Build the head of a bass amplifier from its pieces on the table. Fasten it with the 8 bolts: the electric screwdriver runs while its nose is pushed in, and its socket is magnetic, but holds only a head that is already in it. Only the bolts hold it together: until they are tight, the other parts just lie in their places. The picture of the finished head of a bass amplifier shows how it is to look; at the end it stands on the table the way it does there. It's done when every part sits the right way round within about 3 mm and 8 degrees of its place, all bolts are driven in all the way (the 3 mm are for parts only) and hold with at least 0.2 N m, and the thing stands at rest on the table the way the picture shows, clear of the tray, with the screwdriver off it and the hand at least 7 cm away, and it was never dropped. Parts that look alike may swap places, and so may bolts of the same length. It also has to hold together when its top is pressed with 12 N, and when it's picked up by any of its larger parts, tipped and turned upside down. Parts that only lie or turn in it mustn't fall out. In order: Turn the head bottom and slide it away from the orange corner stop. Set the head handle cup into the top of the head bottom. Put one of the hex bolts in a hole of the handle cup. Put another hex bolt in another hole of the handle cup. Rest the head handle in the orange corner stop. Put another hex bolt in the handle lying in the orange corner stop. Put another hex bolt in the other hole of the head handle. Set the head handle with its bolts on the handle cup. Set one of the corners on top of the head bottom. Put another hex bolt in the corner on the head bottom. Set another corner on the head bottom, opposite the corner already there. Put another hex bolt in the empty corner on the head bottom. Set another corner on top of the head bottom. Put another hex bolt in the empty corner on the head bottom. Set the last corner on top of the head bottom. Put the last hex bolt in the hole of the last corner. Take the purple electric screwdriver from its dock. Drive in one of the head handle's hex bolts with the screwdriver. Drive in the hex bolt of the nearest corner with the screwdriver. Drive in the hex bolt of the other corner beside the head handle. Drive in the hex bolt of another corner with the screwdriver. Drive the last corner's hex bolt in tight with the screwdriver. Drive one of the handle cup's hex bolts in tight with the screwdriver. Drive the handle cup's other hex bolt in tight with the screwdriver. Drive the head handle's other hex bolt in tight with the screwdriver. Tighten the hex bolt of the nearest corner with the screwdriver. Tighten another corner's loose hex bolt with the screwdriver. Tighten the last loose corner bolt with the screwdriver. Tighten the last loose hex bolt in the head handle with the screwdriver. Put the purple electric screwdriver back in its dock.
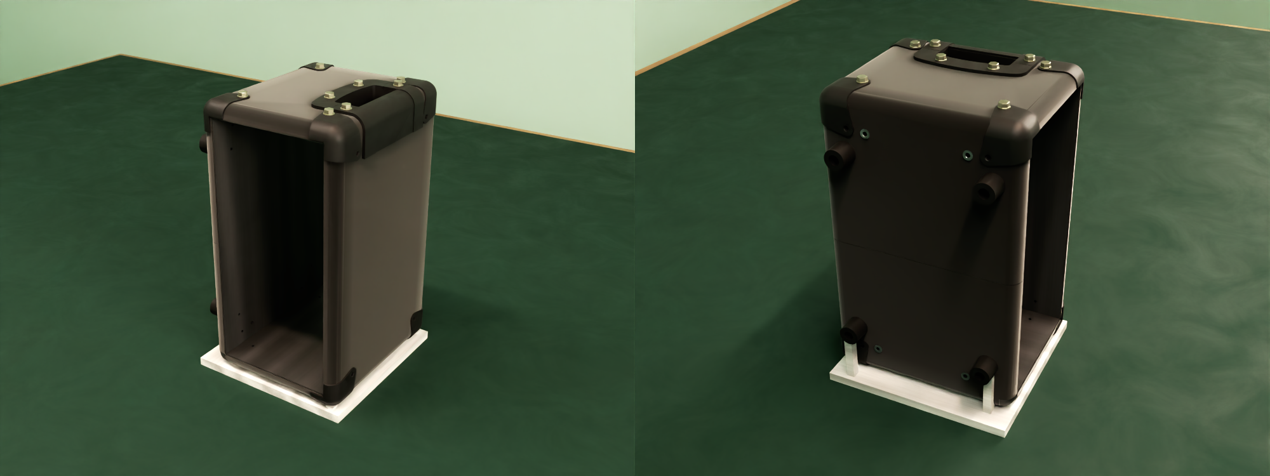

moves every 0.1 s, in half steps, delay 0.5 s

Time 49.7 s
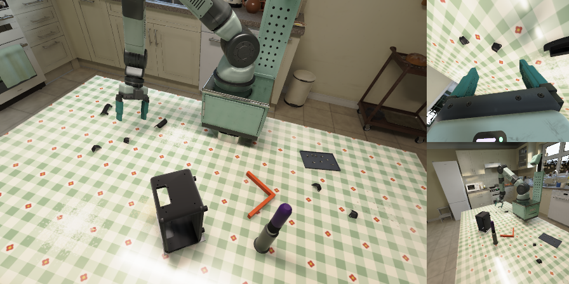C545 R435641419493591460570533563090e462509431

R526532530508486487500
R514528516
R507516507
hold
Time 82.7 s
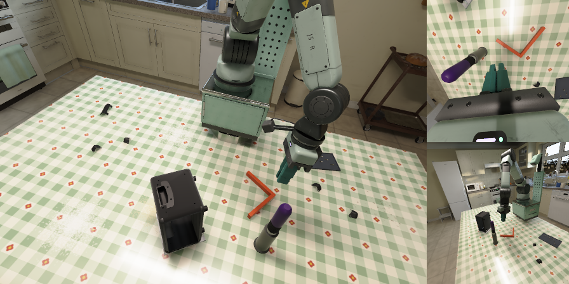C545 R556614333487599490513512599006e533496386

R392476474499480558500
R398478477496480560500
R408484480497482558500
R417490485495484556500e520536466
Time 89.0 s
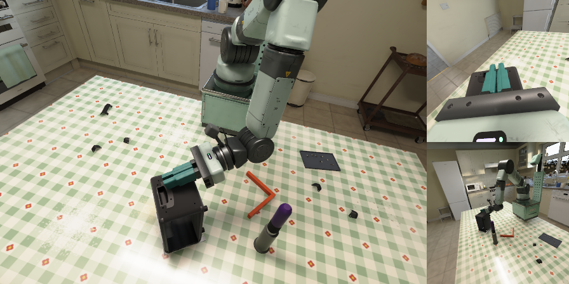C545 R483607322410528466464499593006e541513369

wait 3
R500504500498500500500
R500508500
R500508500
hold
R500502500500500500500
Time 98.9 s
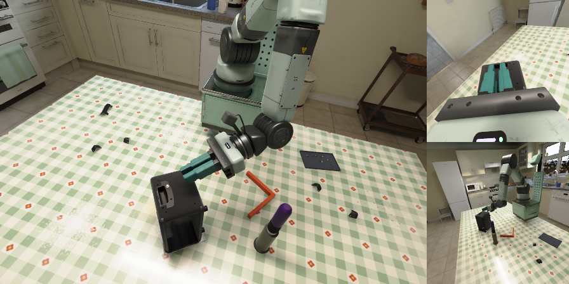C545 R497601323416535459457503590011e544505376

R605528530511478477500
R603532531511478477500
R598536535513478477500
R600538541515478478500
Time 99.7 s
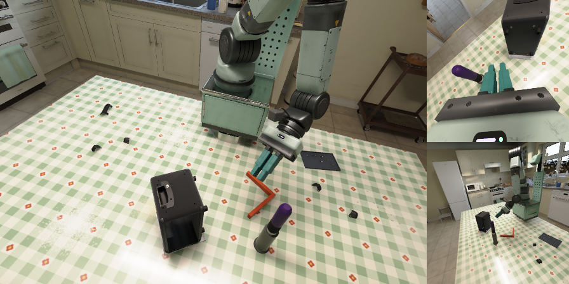C545 R542611332450565442433514573011e551497388

R585538561520480484500
R583540563522482485500
R578538565522482487500
R574538568522482489500
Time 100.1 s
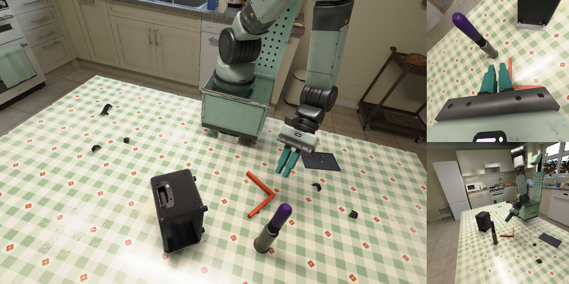C545 R563618342469577445425516564011e555497390

R571540572523480491500
R567540571523482493500
R569542575523482493500
R571546578523482495500
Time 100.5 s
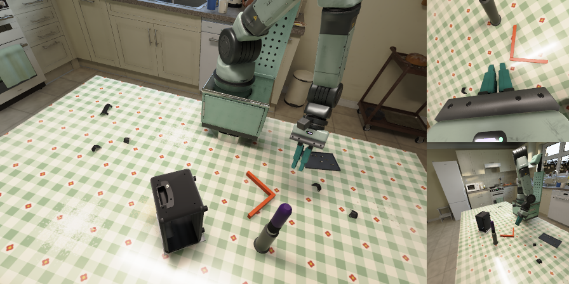C545 R581626355485587454418516555011e559498389

R566548581525482497500
R562546581524482499500
R558544582524482499500
R552546581524484501500
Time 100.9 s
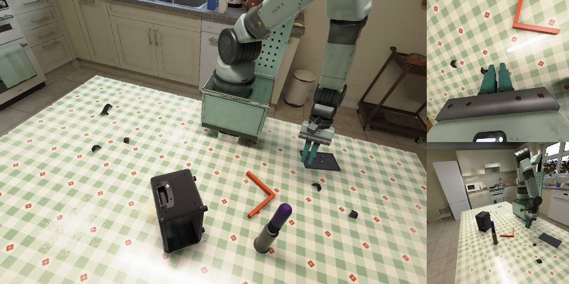C545 R596635371496595468412512546011e565503387

R541546574520486503500
R532546563518486504500
R522540547512490502500
R513534528506496501500
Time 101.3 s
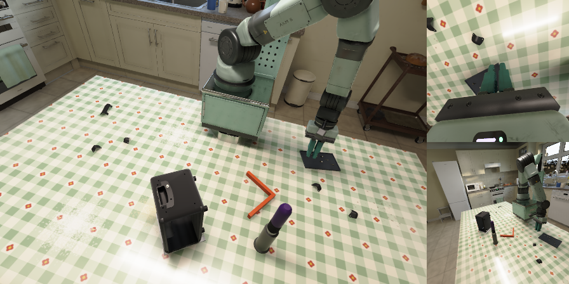C545 R610645388501599485407507535011e574512384

R506522513
R503510504
hold
hold
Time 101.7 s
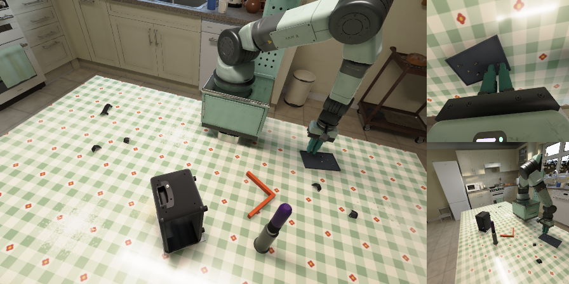C545 R618654403500600499403500526011e583524381

hold
hold
hold
hold
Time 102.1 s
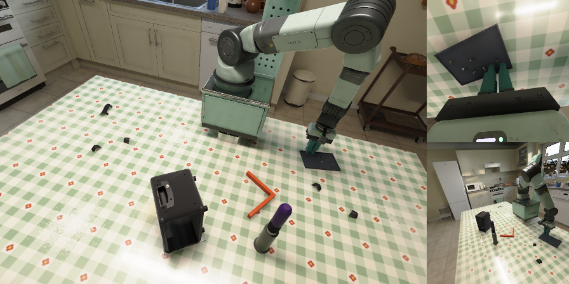C545 R620658406500600500403499525011e587529381

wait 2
R498500498
R494506483500498500500
R488514464500496500500
R488514464500496500500
R493508479
R499502496500498500500
hold
R500500500
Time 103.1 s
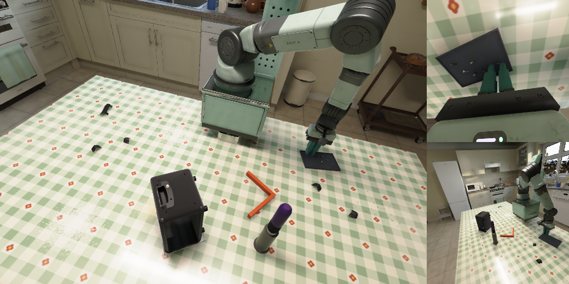C545 R619659403500600500403500524011e587529380

hold
hold
R500504500
R502508500
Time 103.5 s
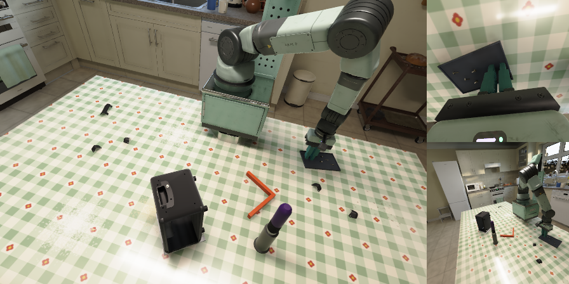C545 R618661400500600500402500522011e585530378

R500508502
R500506502
R500506502
R500506500
R500506500
R500506500
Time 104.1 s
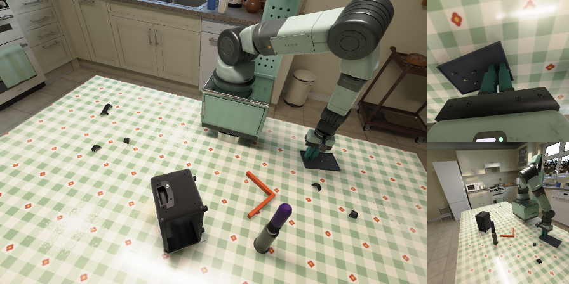C545 R618662400499600500402499522011e585531378

R500500500
hold
hold
hold
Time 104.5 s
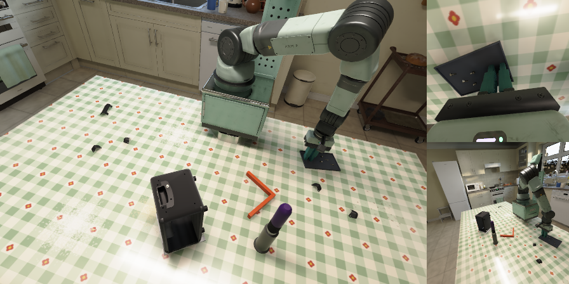C545 R618663400500600500402500522011e586532378

hold
hold
R500500500500500500489
hold
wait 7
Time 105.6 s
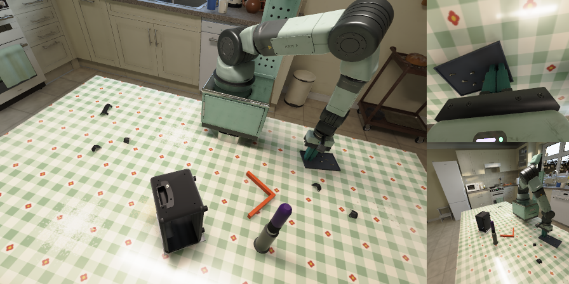C545 R617663400500600500402499522006e586532378

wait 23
R498492498
R497476494500502500500
R493456479502508500500
R487440462506520499500
R479438447506528499500
R472440436506534499500
R463444429506536497500
R455448424506538497500
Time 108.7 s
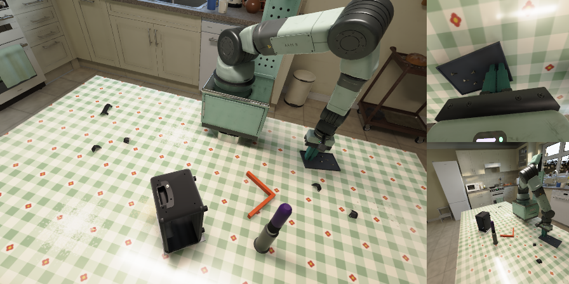C545 R617661399500600500403500522006e585530378

R450450421504538497500
R449454423502534498500
R447456427498532498500
R441456428498532500500
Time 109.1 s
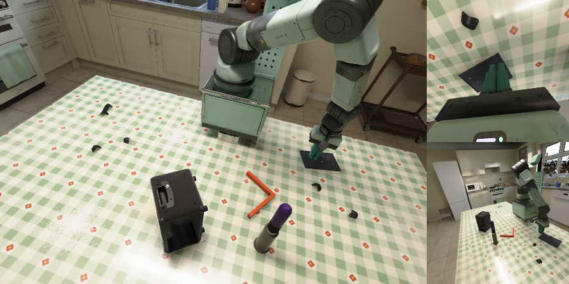C545 R613648388501600504409499541006e569521373

R437460429496530501500
R432460431496530501500
R432464437494526503500e443476517
R429464438491524507500
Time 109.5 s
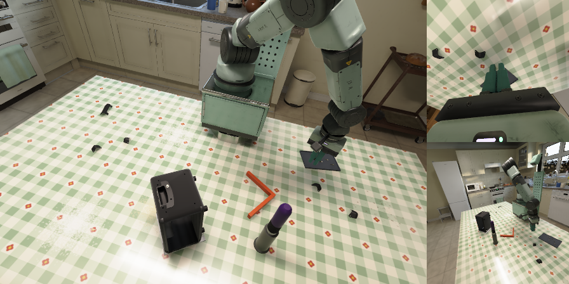C545 R603637372505600506423500564006e549514370

R429464440491520509500
R425464442490518513500
R421466441490516517500
R419466441490514519500
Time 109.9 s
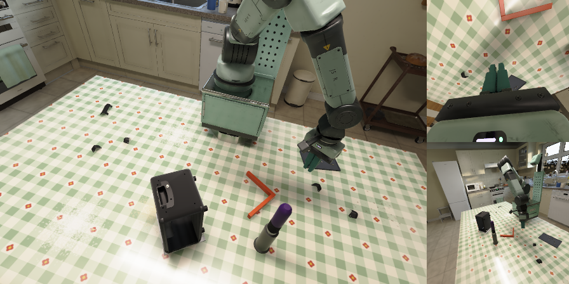C545 R589628357506600502440502580006e534508373

R413466440489512523500
R412466444486510528500
R408468446486508532500
R408468446485506534500
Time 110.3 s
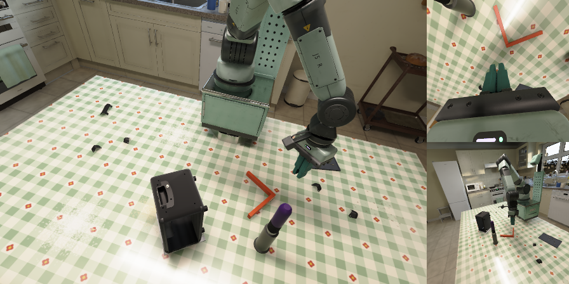C545 R574620344500600495453504588006e526503378

R402470447485506540500
R401476451484504544500
R399478457484502548500
R398478461483502550500e517518480
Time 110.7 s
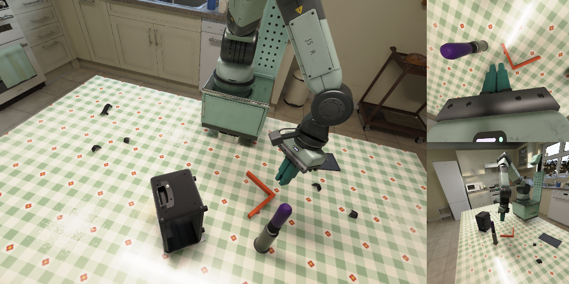C545 R555612331482598488461504592006e525499382

R394478462483502554500
R392482464483500556500
R399486469481500554500
R413494475481500550500
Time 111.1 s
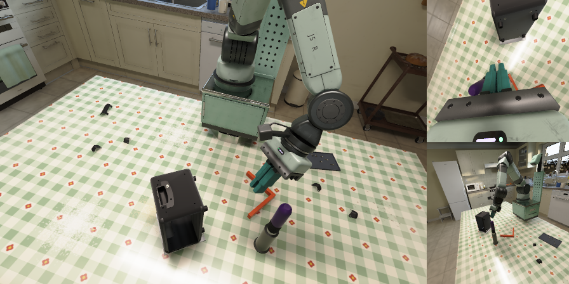C545 R534606320455587479463504593006e528499382

R426502480484500542500
R437510486490500533500
R451514490493500521500
R467518494496500512500
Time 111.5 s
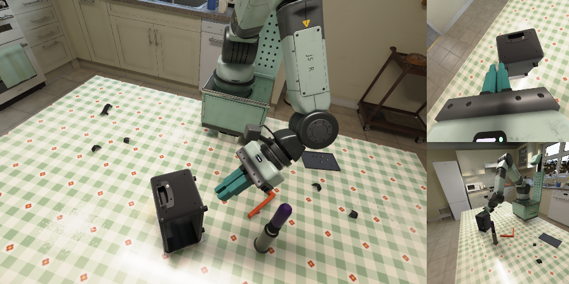C545 R512602312426561471464501593006e532504377

R482514498
R494508499
hold
R500500500
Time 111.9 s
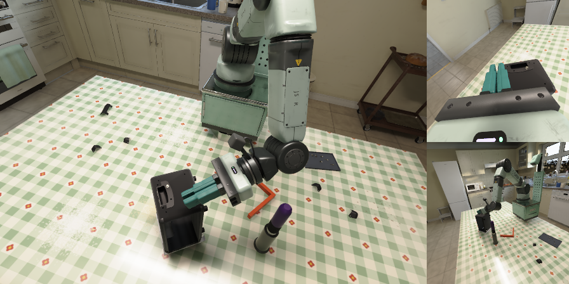C545 R495602307412533466464500593006e535513369

hold
hold
hold
hold
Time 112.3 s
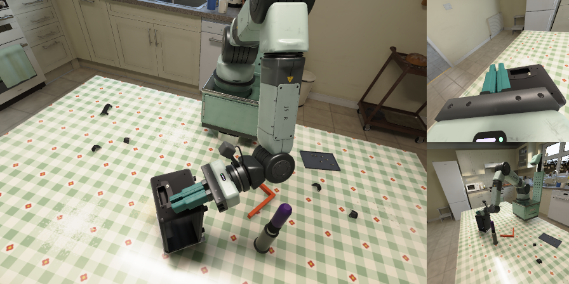C545 R490604306410527466464500593006e534517366

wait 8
R500502502
R492506515
R483510536
R478512544498500500500
R484510534
R494504513500502500500
hold
hold
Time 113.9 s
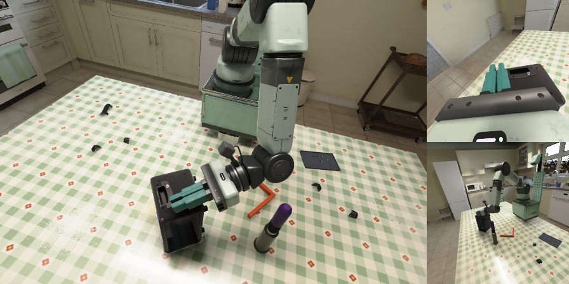C545 R489605308410527466464500593006e534517366

hold
hold
hold
hold
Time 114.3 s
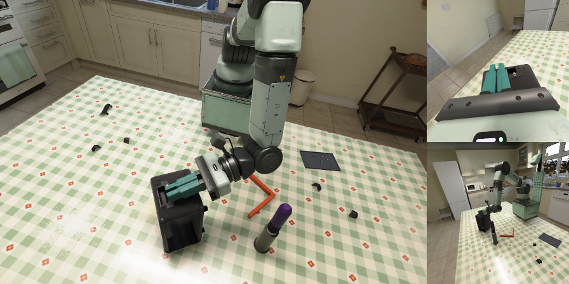C545 R486607314410527466465500594006e533516367

R500504500
R500508500502500500500e508506497
R500508500
R500504500
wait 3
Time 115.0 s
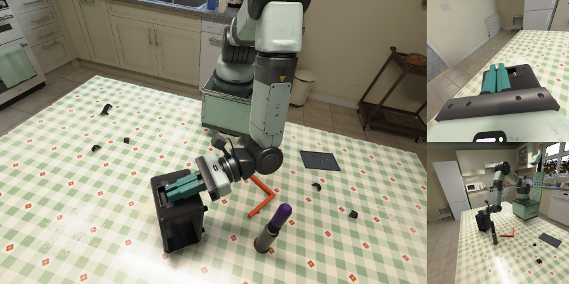C545 R486607314410527466465500594006e533516366

hold
hold
hold
R500502500
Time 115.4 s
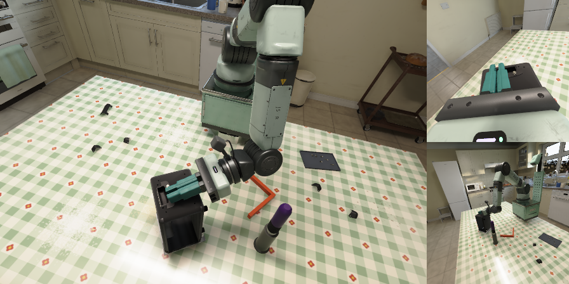C545 R486608314410527467465499594006e534517366

R500506500496500501500
R500508500e513510494
R500504500496500501500
hold
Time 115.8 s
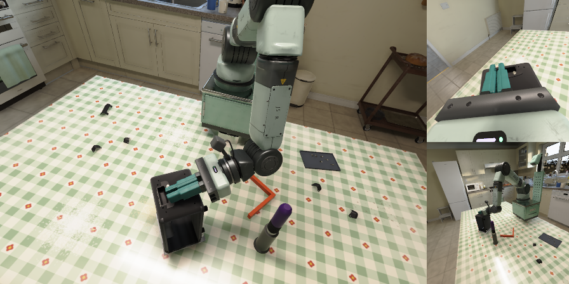C545 R486608314410527467465499594006e534517366

hold
hold
hold
hold
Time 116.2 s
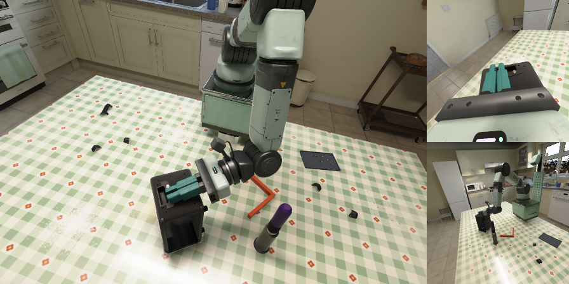C545 R486609314410526466465501594006e535518365

hold
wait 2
R500500500500500500500
Re508500501
hold
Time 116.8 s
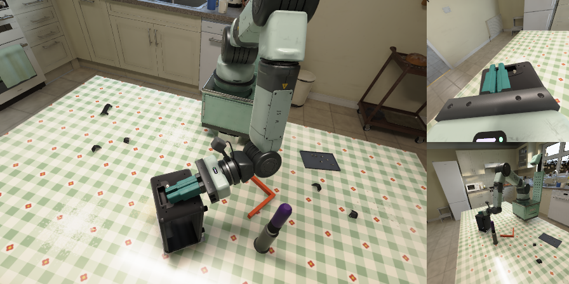C545 R486609314409525466465502594006e536518365

hold
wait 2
R500500500500500500514
R500500500500500500505
hold
